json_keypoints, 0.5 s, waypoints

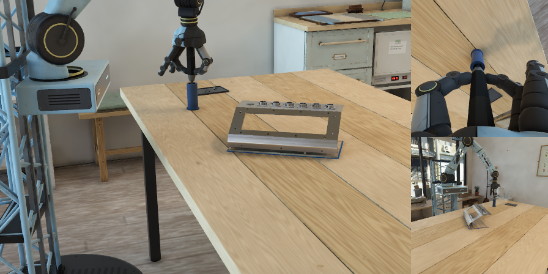R 435 471 133, -1 9 -100, -87 49 5, 21, tips 0 -26 158, 30 106 171, 0 19 160, -30 94 176. Camera 409 -1680 579, 3 95 -31, 100 -4 -3
{"arm": {"points": [436.0, 459.9, 252.5, 453.1, 460.9, 132.0, 417.2, 481.3, 134.1], "thumb": [0.0, -25.8, 157.7], "index": [30.3, 106.5, 171.2], "middle": [0.0, 18.9, 159.9], "ring": [-30.3, 94.4, 176.2]}}

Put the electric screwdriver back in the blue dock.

{"arm": {"points": [435.4, 458.6, 249.9, 446.4, 463.5, 129.8, 423.4, 476.5, 131.1], "thumb": [0.0, -12.9, 151.9], "index": [30.3, 106.3, 171.3], "middle": [0.0, -1.5, 148.3], "ring": [-30.3, 95.3, 176.0]}}
